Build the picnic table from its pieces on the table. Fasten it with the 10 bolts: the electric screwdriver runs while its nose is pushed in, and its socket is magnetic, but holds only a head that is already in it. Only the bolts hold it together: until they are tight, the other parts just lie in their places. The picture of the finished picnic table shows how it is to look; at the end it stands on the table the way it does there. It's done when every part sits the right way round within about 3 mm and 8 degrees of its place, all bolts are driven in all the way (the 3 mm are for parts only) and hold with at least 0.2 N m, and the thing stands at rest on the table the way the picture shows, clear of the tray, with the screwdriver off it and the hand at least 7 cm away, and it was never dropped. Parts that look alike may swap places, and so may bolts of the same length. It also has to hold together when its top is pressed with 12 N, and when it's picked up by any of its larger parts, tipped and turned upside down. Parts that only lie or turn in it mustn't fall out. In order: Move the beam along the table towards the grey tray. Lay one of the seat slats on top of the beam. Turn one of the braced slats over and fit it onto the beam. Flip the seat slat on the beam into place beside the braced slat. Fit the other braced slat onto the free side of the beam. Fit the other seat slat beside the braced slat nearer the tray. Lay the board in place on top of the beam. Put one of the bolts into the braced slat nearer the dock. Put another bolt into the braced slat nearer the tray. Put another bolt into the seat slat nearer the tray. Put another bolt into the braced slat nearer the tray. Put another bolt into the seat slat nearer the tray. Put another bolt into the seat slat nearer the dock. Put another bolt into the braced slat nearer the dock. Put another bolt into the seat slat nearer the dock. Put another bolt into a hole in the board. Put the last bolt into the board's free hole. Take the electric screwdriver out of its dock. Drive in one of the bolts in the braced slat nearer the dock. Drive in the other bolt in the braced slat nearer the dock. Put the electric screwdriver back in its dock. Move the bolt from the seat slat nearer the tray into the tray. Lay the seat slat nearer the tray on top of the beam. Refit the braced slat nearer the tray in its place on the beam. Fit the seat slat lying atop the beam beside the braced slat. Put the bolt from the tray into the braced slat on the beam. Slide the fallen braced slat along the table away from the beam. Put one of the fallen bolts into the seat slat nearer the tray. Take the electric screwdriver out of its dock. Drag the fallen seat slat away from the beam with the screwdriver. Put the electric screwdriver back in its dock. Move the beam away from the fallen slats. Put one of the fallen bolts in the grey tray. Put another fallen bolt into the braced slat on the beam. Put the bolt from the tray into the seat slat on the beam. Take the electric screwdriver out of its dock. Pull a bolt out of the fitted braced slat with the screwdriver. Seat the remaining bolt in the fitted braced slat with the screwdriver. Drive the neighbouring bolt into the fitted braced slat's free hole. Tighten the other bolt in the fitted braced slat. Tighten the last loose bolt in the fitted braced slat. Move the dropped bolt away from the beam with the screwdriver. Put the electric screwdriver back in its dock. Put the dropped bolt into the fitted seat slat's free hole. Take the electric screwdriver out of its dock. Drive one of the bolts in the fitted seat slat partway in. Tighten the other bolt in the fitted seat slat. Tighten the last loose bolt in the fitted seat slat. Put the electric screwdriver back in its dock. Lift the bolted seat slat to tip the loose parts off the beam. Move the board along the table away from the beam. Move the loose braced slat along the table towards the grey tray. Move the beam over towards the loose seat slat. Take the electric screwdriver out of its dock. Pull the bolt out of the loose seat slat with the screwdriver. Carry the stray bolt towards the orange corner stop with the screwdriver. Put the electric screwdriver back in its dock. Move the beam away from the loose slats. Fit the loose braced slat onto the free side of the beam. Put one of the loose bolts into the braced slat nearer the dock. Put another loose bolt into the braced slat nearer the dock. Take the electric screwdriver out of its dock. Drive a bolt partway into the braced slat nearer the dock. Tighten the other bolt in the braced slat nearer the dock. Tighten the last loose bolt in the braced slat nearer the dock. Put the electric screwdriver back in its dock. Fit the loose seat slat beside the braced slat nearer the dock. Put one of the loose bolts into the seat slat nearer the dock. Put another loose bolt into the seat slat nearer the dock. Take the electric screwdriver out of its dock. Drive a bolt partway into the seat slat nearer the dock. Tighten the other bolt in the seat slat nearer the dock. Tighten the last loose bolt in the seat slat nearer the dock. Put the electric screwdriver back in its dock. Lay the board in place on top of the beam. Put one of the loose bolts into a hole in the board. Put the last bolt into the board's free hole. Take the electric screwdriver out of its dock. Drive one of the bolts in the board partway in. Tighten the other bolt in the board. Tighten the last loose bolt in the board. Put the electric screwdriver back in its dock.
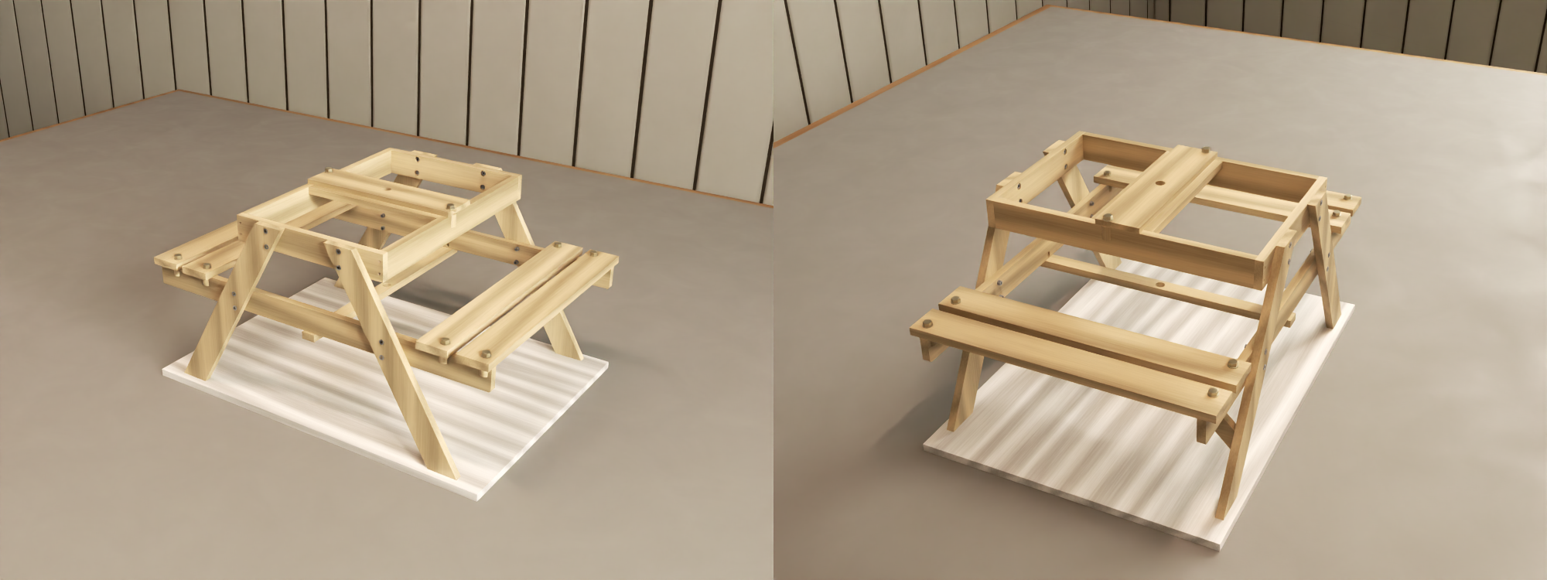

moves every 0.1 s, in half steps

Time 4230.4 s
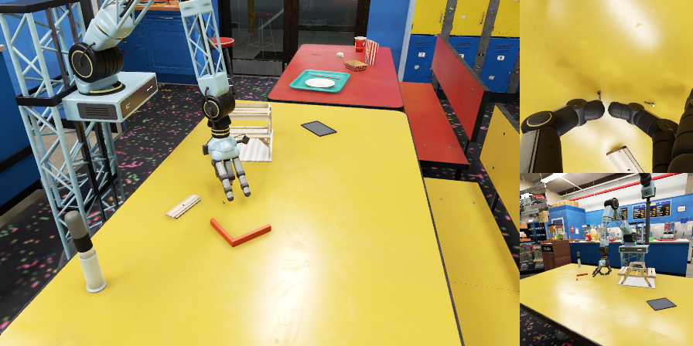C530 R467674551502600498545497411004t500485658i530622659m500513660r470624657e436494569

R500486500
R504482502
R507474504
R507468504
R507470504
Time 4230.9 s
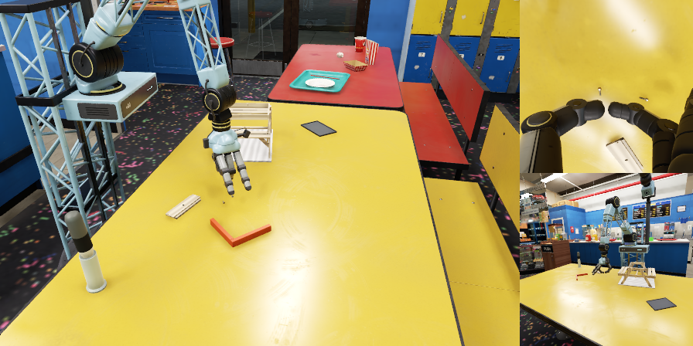C530 R467669551501600498545497411004t500485658i530622659m500513660r470624657e432490572

R506476501
R504484500
hold
R502498501
hold
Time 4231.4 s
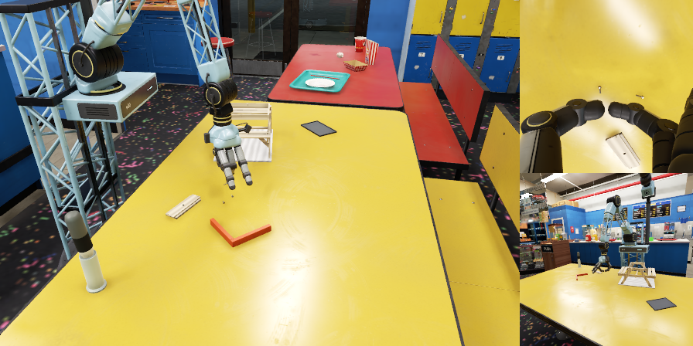C530 R468664552501600498545497411004t500485658i530622659m500513660r470624657e430487574

hold
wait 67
R499500497498498499500
R500500496494494499500
R500500491489486499500
R500502484480472499500
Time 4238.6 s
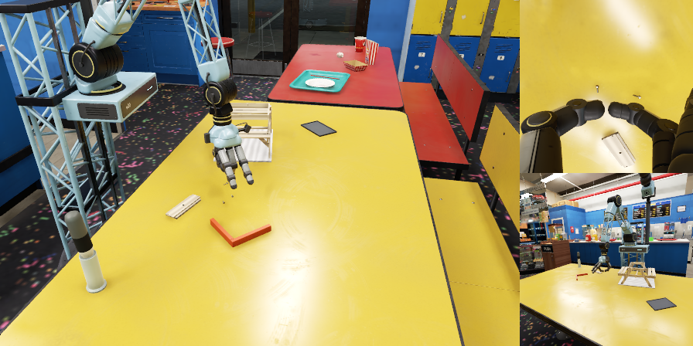C530 R469664551502600494550494414004t500485658i530622659m500513660r470624657e431487577

R498504474474460497500
R498504470472450497500
R497504462472444497500
R498504461474442497500
R498506461478440499500
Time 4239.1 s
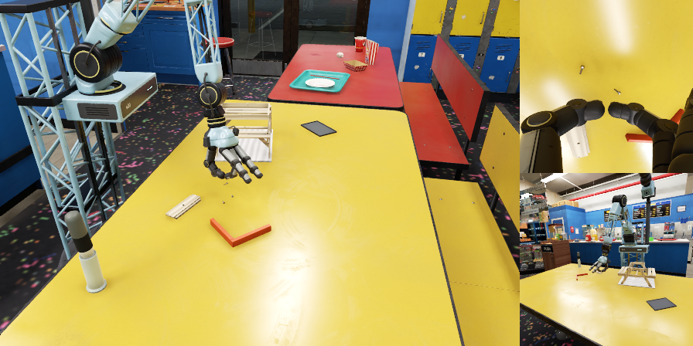C530 R468665541513596475582475449004t500485658i530622659m500513660r470624657e438490591

R499506459485440503500
R497506460490440506500e510510473
R497506460495444509500
R499504463499450511500
R500504470501462512500
